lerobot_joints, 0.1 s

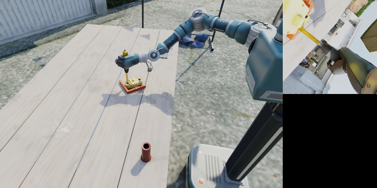R joints 86 45 -119 82 -45 -31 51, 757 -212 936, 94 -35 -7, 34 93 -11, 0, tips 12 46 122, 17 53 124, 6 40 73, -10 40 71, -23 38 69. Torso joints 670. Base. Camera 422 677 1538, 15 -71 -69, -98 -20 -1
{"j1.pos": 86.4, "j2.pos": 44.6, "j3.pos": -119.0, "j4.pos": 82.3, "j5.pos": -44.9, "j6.pos": -31.0, "j7.pos": 50.9, "grip.pos": 0, "thumb_x.pos": 12.0, "thumb_y.pos": 46.2, "thumb_z.pos": 121.6, "index_x.pos": 16.8, "index_y.pos": 52.9, "index_z.pos": 124.2, "middle_x.pos": 6.1, "middle_y.pos": 39.7, "middle_z.pos": 73.0, "ring_x.pos": -10.1, "ring_y.pos": 39.8, "ring_z.pos": 71.4, "little_x.pos": -23.0, "little_y.pos": 37.9, "little_z.pos": 69.0, "t1.pos": 669.5, "forward.pos": 0.0, "left.pos": 0.0, "turn_left.pos": 0.0}

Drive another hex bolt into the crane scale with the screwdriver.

{"j1.pos": 81.0, "j2.pos": 46.3, "j3.pos": -116.0, "j4.pos": 82.2, "j5.pos": -55.1, "j6.pos": -36.3, "j7.pos": 57.3, "grip.pos": 0, "thumb_x.pos": 18.9, "thumb_y.pos": 72.9, "thumb_z.pos": 106.8, "index_x.pos": 22.9, "index_y.pos": 24.9, "index_z.pos": 107.7, "middle_x.pos": 6.3, "middle_y.pos": 40.1, "middle_z.pos": 69.6, "ring_x.pos": -10.4, "ring_y.pos": 40.1, "ring_z.pos": 66.8, "little_x.pos": -20.9, "little_y.pos": 39.2, "little_z.pos": 59.7, "t1.pos": 668.9, "forward.pos": 0.0, "left.pos": 0.0, "turn_left.pos": 0.0}
